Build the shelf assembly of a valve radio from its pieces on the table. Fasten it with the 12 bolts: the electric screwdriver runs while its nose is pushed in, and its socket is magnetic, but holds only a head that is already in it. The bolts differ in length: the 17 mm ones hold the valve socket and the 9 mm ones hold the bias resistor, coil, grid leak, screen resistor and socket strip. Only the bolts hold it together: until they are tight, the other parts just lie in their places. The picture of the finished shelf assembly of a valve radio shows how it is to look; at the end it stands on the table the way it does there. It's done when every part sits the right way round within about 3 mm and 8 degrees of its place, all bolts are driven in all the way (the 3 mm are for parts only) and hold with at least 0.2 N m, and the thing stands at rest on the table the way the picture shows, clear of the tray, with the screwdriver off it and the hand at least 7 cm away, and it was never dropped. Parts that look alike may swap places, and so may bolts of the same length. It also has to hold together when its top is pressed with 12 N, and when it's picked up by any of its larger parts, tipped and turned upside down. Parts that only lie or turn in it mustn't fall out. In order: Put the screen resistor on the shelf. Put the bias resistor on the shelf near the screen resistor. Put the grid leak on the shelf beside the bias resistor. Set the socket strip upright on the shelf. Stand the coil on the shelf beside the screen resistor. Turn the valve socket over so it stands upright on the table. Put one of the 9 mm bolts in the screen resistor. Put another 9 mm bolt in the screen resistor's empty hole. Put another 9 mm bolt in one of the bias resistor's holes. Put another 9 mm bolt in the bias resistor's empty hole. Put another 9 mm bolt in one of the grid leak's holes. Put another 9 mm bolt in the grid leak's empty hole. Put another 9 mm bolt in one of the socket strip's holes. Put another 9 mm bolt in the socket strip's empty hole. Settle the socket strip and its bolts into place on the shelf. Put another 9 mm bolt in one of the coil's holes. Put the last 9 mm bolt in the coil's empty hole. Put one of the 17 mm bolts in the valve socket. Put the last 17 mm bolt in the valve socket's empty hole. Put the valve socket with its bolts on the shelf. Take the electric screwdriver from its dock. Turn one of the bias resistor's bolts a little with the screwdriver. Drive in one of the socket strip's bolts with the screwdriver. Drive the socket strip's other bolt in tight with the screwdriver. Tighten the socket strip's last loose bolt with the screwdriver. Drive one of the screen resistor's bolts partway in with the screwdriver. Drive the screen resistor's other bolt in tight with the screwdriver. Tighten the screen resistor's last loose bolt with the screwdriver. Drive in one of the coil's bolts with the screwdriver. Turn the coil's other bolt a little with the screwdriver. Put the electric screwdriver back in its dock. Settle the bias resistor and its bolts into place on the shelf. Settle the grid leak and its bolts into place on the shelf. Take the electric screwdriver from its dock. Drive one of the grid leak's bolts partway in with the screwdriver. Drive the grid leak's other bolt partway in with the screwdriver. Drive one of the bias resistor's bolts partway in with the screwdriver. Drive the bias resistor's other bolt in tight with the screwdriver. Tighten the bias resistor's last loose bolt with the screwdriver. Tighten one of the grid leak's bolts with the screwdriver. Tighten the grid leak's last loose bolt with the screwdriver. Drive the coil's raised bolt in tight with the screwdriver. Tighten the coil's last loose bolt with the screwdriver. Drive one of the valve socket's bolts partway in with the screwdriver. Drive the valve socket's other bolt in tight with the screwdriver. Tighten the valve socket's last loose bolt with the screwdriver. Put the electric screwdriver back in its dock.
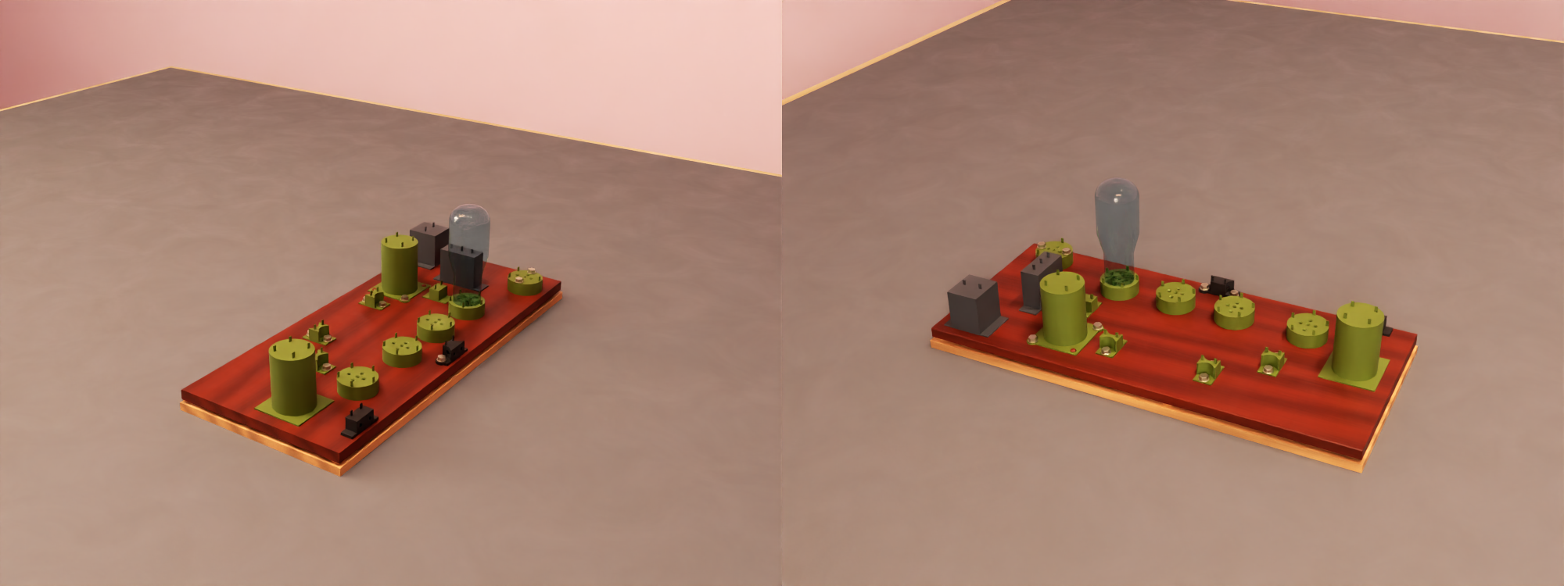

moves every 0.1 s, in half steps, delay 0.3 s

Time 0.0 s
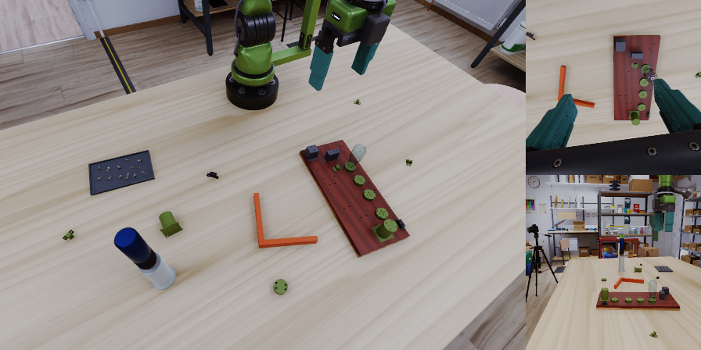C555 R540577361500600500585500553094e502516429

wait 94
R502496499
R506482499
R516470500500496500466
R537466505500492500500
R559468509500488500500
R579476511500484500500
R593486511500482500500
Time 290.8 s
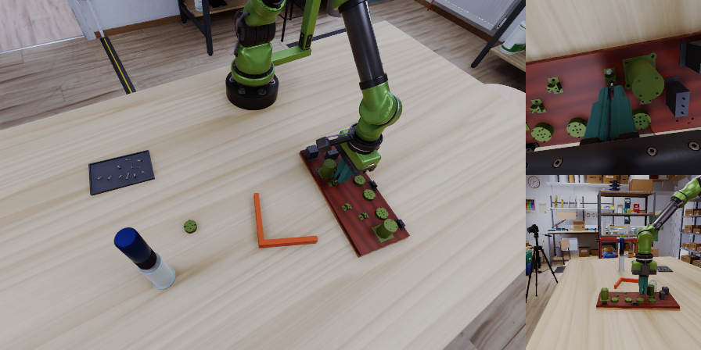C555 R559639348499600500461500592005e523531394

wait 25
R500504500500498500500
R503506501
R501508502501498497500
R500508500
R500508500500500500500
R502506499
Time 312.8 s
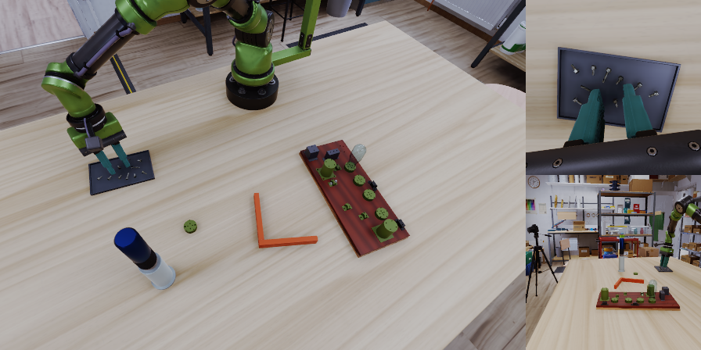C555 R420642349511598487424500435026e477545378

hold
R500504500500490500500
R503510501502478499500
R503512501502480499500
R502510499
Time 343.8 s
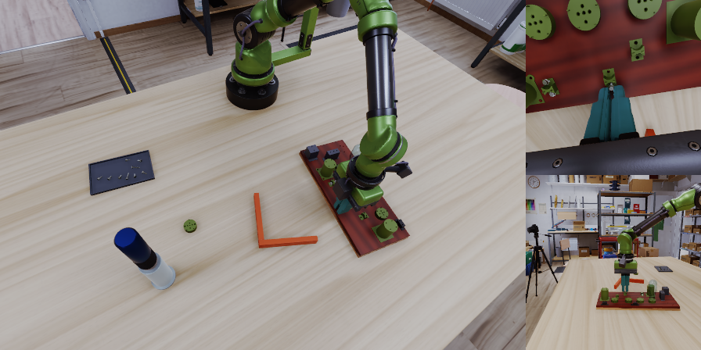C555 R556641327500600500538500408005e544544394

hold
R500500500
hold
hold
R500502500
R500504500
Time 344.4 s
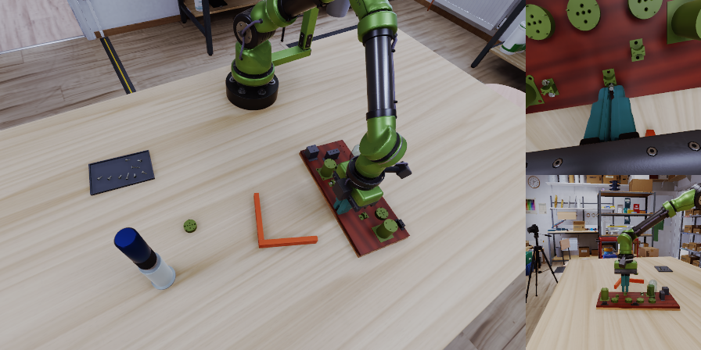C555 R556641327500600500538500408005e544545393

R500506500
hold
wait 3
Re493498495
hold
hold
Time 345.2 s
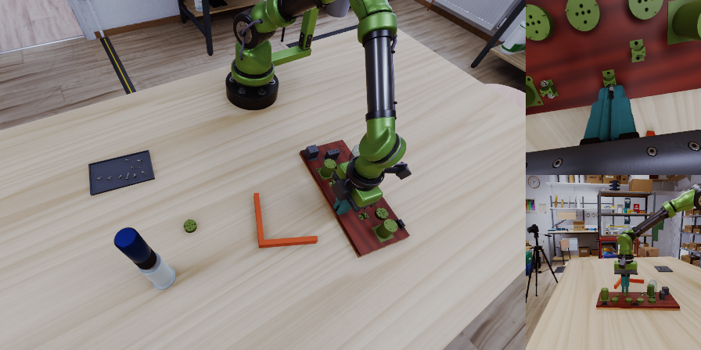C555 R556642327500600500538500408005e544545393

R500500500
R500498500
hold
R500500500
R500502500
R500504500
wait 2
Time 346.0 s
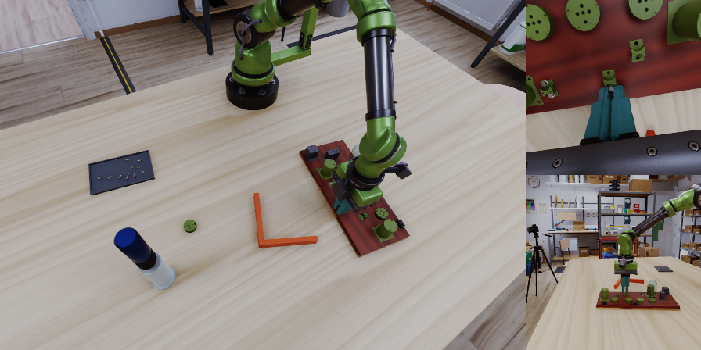C555 R556642327500600500538500408005e543544393

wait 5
R500500500500500500505
hold
hold
hold
hold
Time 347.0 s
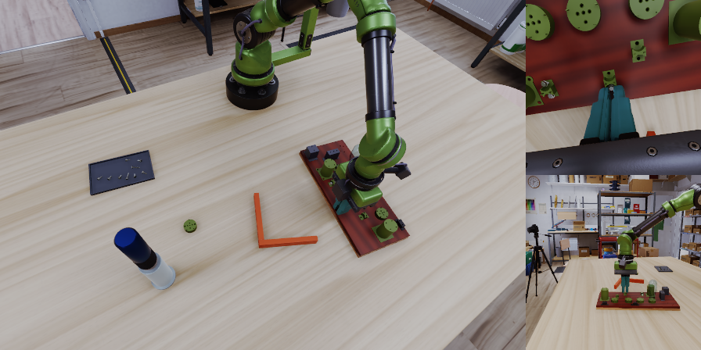C555 R556642327500600500538500408005e543544393

hold
R500498500
R500496500
R500494500
R500490500
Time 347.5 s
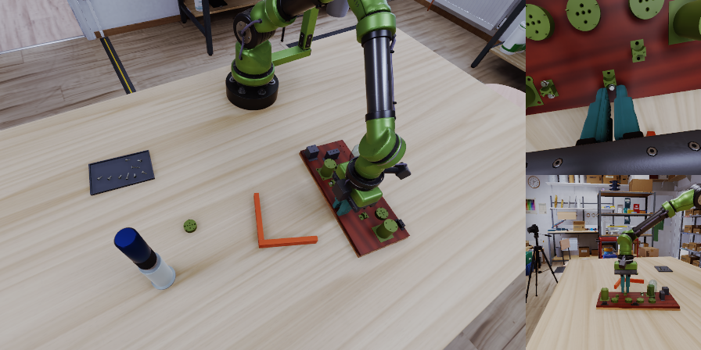C555 R556642327500600500538500408010e543544393

R500488500
R500486500
R500488500
hold
hold
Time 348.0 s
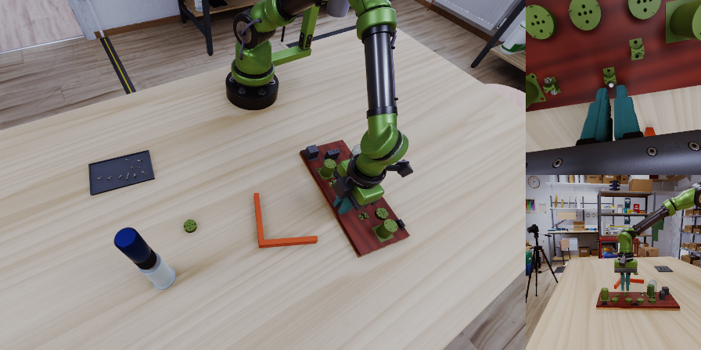C555 R556640327500600500538500408010e543544393

R500500500
hold
Re491496496
hold
hold
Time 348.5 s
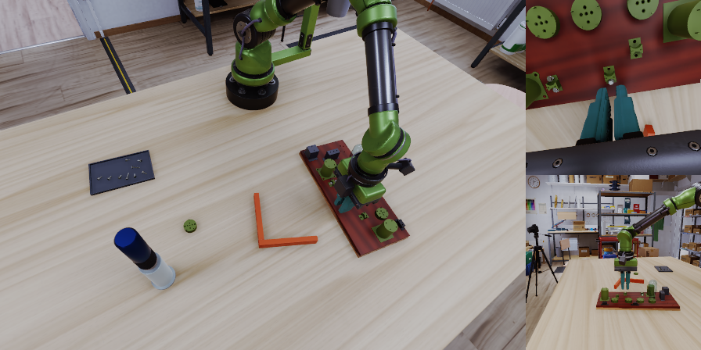C555 R556638327500600500538500408010e542543394

hold
hold
hold
hold
hold
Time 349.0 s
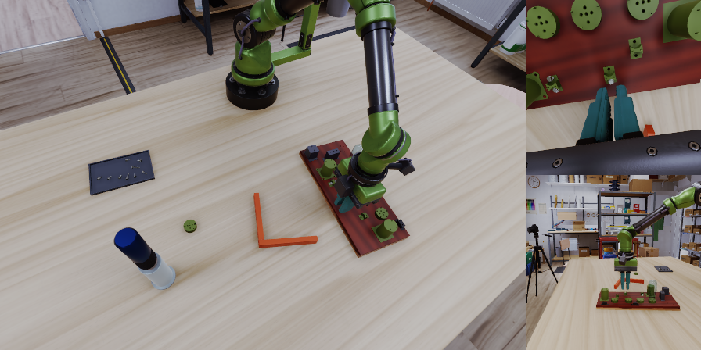C555 R556638327500600500538500408010e541542393

hold
hold
hold
hold
hold
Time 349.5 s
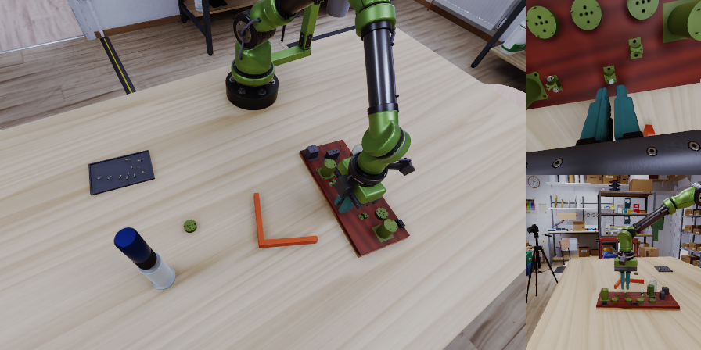C555 R556638327500600500538500408010e541542393

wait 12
R497494499
R493484495500502500500
R479474491500510500516
R461468483500518500500
R442468477501526497500
R428470473501532497500
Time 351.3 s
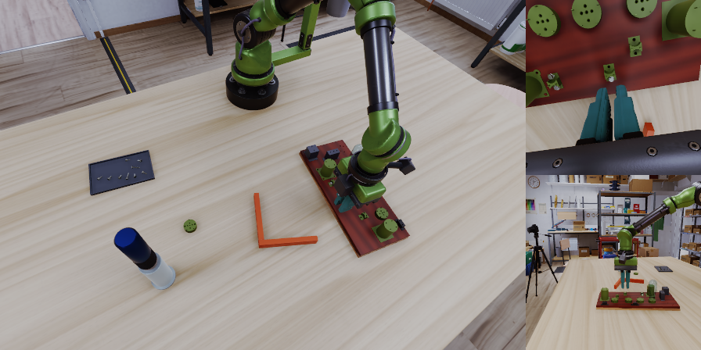C555 R556637327500600500538500407010e541542393

R419476473501536497500
R413482474501538497500
R411486478501540497500
R410488481501540497500
R410490481499538498500
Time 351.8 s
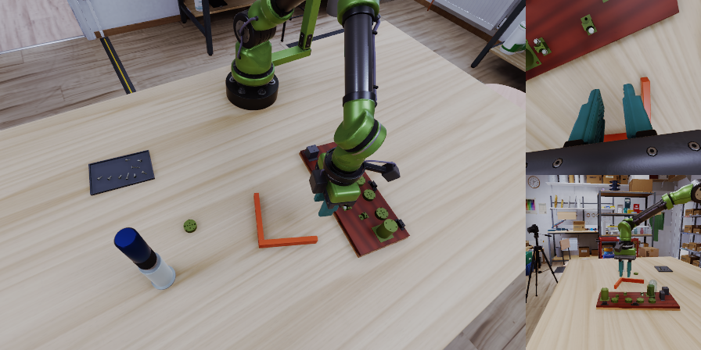C555 R540629321502600500513500401026e534539391

R408496482499538498500
R407498485498538496500
R409498488498538496500
R409498493499538498500
R410500499499538498500
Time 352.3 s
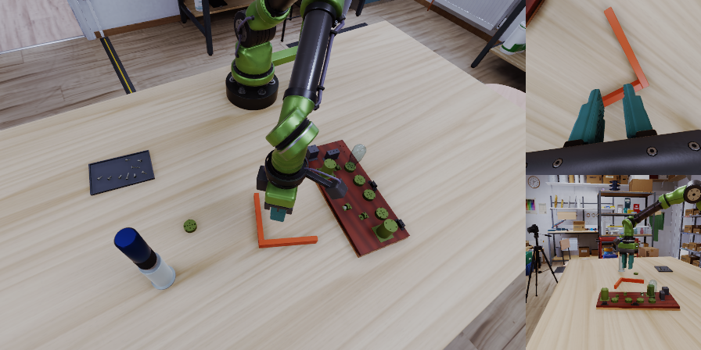C555 R515626315504600499476500403026e526538387

R408500502498538496500
R405502506498540496500
R407502510499540498500
R409500513497538499500
R408500516497538499500
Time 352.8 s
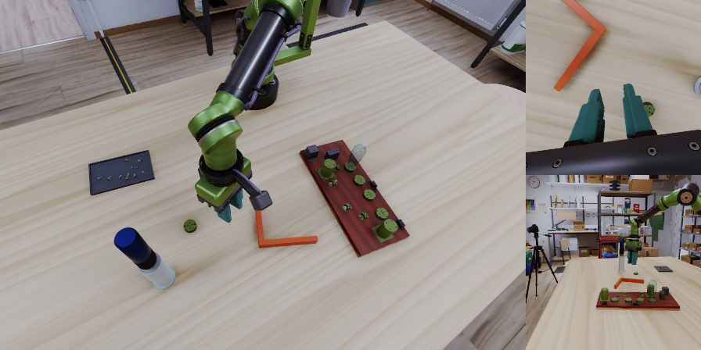C555 R490626314506600495443500418026e518539382

R408504519497538499500
R407508521497538499500
R410510524497538499500
R412510527497538499500
R414512531497538499500
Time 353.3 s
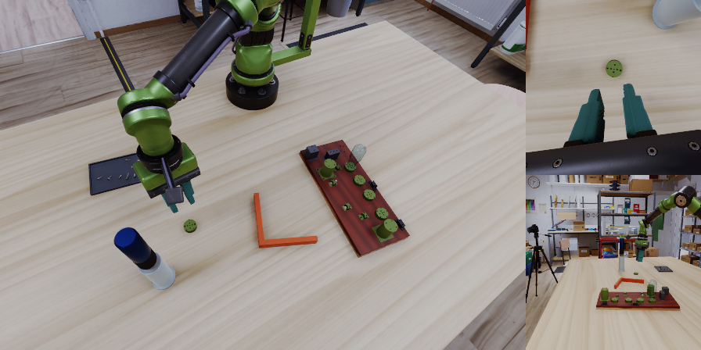C555 R465626318506599491417500444026e508540378

R415514533497538499500
R416520534497536499500
R417524536497536499500
R416530539497536499500
R423530538496534502500
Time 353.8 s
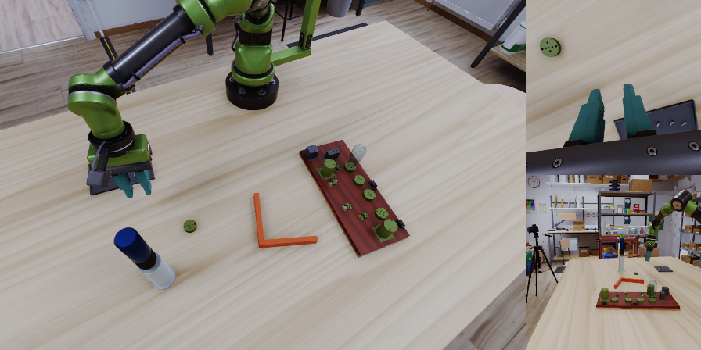C555 R441629326503599487403500477026e498543375

R436532533496528502500
R451530527498522501500
R464524522500516500500
R475520516500510500500
R486516508498506501500
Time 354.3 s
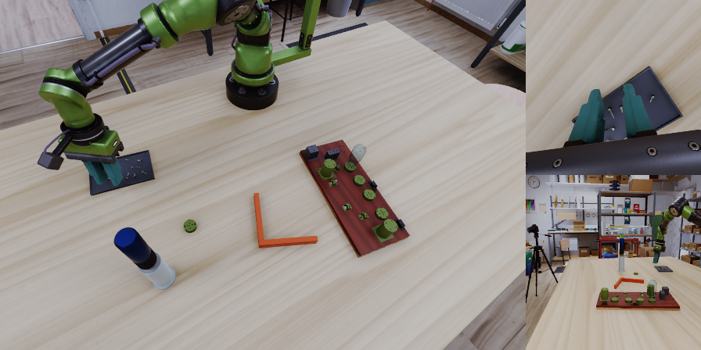C555 R420637336499599484400500509026e487549371

R495510503
hold
R500502500
hold
hold
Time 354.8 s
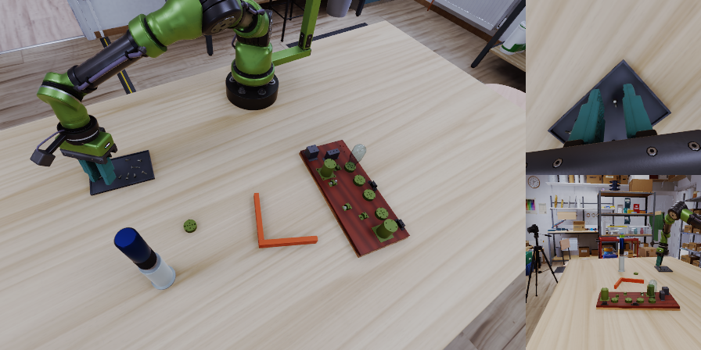C555 R414642340497599483402500518026e483553370

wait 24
R500500500500502500484
hold
hold
hold
hold
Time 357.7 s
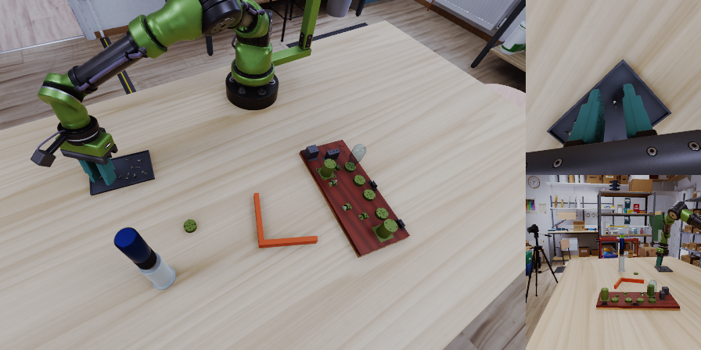C555 R414643340497599483402500518026e483553370

hold
R500502500
R500506500500502500500
R500510500500504500500
R500510500
R500510500
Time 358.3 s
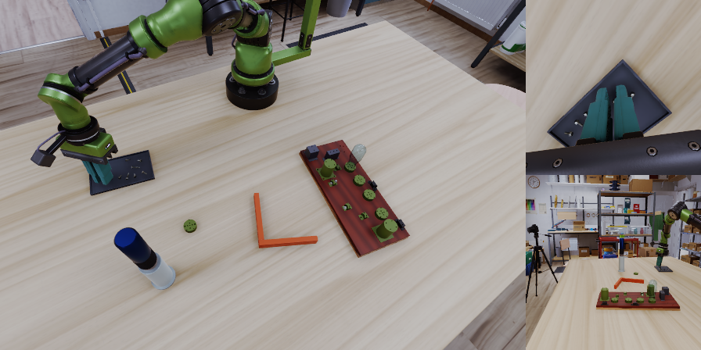C555 R414643340497599483402500519010e483553370

R500510500
R500506500500500500490
hold
hold
hold
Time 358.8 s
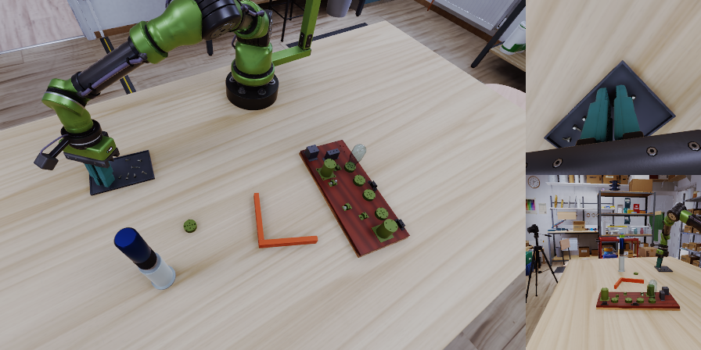C555 R414646340497599484402500520010e483554369

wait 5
Re494492506
hold
R500500500
hold
hold
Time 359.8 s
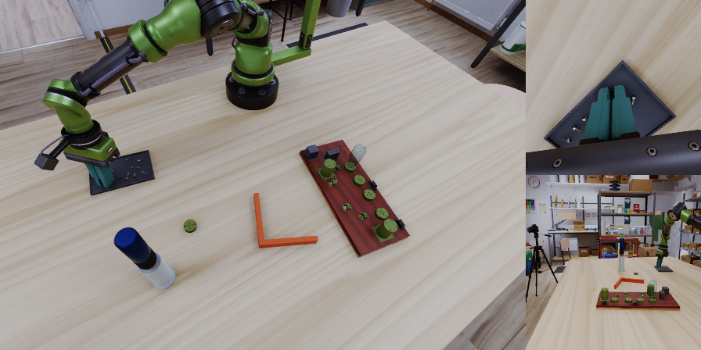C555 R414646339497599483402500520006e482554370

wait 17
R502494499498498501500
R508482498496498502500
R519472492489494501500
R534466484480488502500
R553464476472482504500
R568466470463478504500
R577472465457474501500
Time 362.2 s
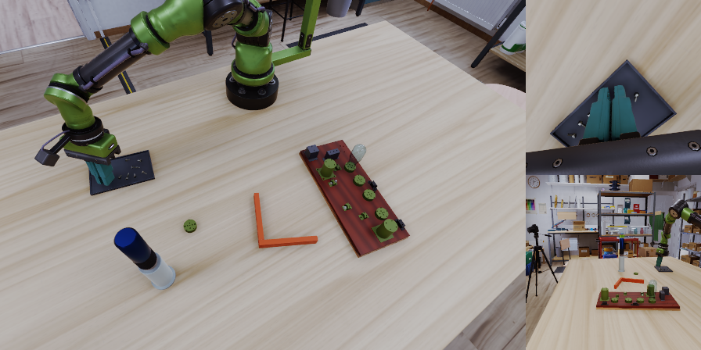C555 R416642339496598479402500518006e484550372

R581480465456474499500
R583486468457474496500
R584488470456472494500
R586490469455472493500
R585492467457472492500
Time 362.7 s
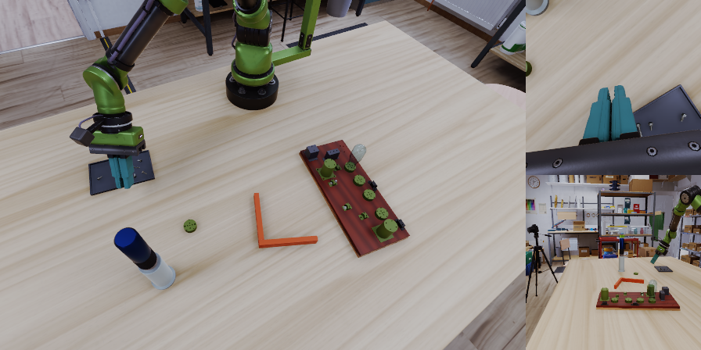C555 R434634330502585447400500497006e487534385

R585496467456474490500
R586500469457474487500
R581504474461474487500
R571510480466478487500
R555514484473482488500e486550458
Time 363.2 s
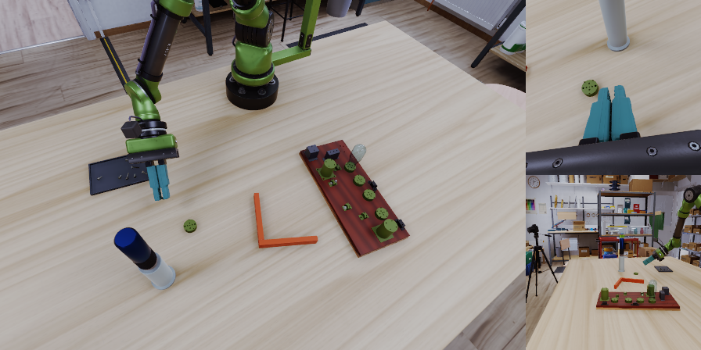C555 R458632322523556421404501472006e481534387

R541516487481486490500
R529516491487490493500e496534472
R516514496492496498500
R506510499
R502504499
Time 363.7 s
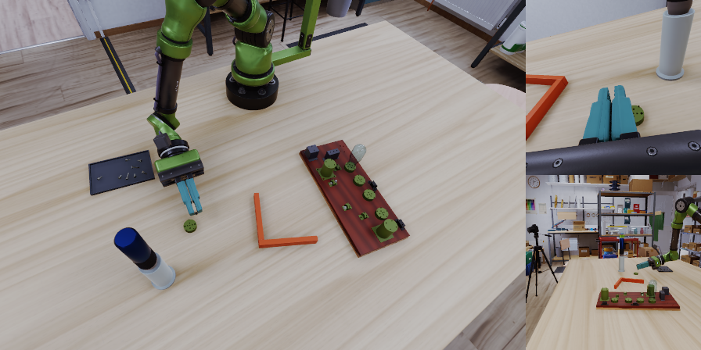C555 R475635316544528414411501455006e476546377

hold
hold
hold
hold
hold
hold
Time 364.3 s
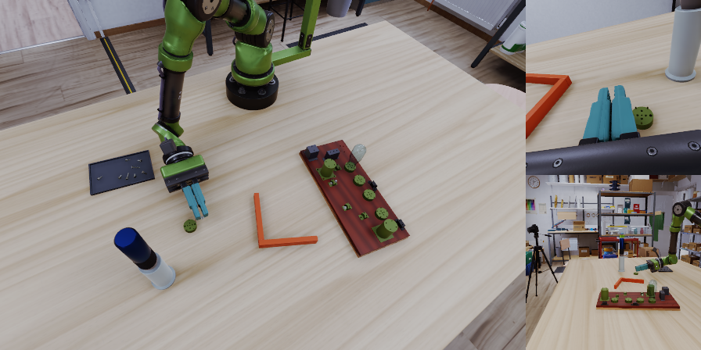C555 R477637315545525414412500453006e475549375

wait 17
R494504497
R487506493
R482508492
R482508492
R485508494
R492506498
R497506499
R499506498
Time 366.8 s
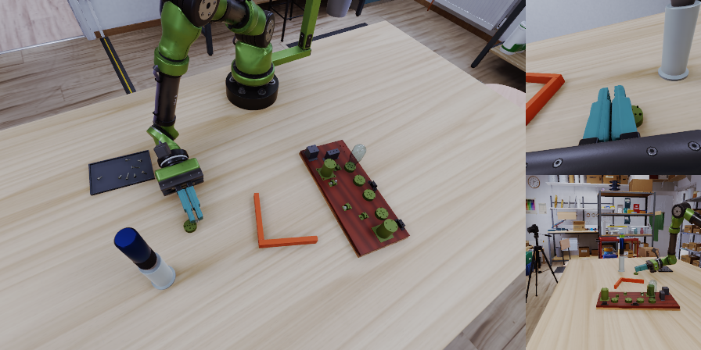C555 R474638314545525414412500453006e473552374

R500506500
R500506500
hold
hold
hold
